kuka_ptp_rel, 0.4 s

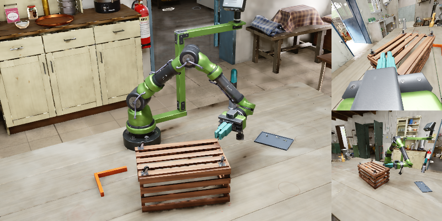R joints -45 43 7 97 -122 132 95, 391 159 194, 47 -88 -7, -88 -48 -1, 6. Camera 1514 -548 981, -81 36 -46, 42 90 -4

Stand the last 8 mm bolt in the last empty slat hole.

PTP_REL {A1 0.09, A2 1.31, A3 -0.04, A4 -0.01, A5 0.07, A6 0.14, A7 1.16}
GRIP(0.1)
